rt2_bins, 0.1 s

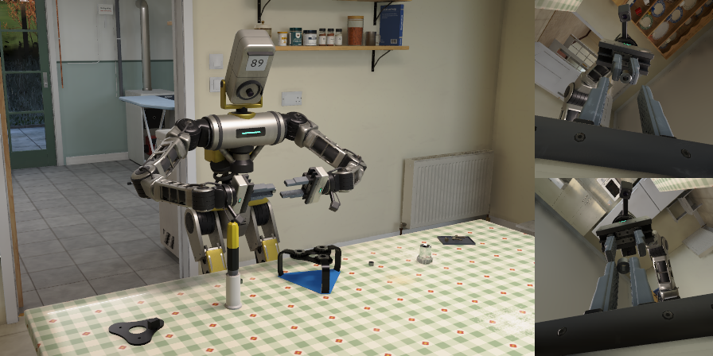R 520 -158 271, 0 100 0, -50 0 -87, 15. L 520 -97 269, 0 -100 0, 50 0 87, 36. Base. Camera 2004 -1005 703, -85 48 -23, 49 87 0

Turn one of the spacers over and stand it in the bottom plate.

0 128 128 128 128 128 128 254 128 126 128 128 128 128 194 128 128 128
